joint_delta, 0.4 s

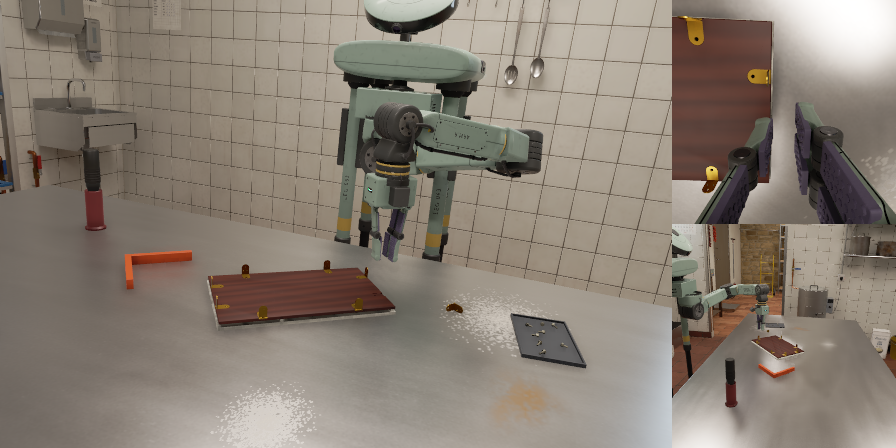R joints -74 100 76 115 75 98 96, 638 112 85, 0 0 -100, -65 76 0, 17. Torso joints 543. Base. Camera 1533 310 403, -91 -30 -29, -34 94 8

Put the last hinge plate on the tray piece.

R467495506426516513561501 B500500500
